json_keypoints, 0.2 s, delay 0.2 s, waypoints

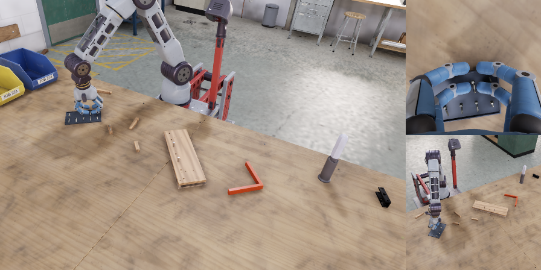R 712 -225 5, -20 -8 -98, -58 82 5, 9, tips 18 -13 130, 18 12 130, -18 13 130, -18 -12 130. Base. Camera 1561 660 764, -75 -29 -59, -42 90 9
{"arm": {"points": [735.5, -215.8, 122.4, 720.4, -237.1, 4.4, 703.6, -213.3, 5.9], "thumb": [18.4, -12.7, 130.3], "index": [18.4, 12.4, 130.3], "middle": [-18.4, 12.6, 130.2], "ring": [-18.4, -11.9, 130.1]}, "base": [0.0, 0.0, 0.000]}

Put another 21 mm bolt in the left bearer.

{"arm": {"points": [735.7, -215.8, 122.5, 719.3, -235.4, 4.6, 704.8, -214.9, 5.9], "thumb": [18.4, -8.7, 130.3], "index": [18.4, 9.4, 130.3], "middle": [-18.4, 10.1, 130.2], "ring": [-18.4, -9.5, 130.2]}, "base": [0.0, -0.5, 0.000]}
